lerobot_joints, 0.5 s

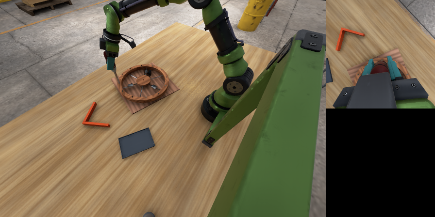R joints -2 39 21 73 -13 60 -59, 544 206 167, 23 34 -91, 85 -53 1, 39. Camera 23 444 534, 34 -44 -83, -79 -61 0
{"j1.pos": -2.2, "j2.pos": 38.7, "j3.pos": 20.9, "j4.pos": 72.8, "j5.pos": -13.0, "j6.pos": 59.7, "j7.pos": -59.0, "grip.pos": 42}

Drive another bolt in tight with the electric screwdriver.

{"j1.pos": -2.3, "j2.pos": 36.6, "j3.pos": 20.9, "j4.pos": 72.0, "j5.pos": -13.7, "j6.pos": 62.9, "j7.pos": -59.4, "grip.pos": 31}
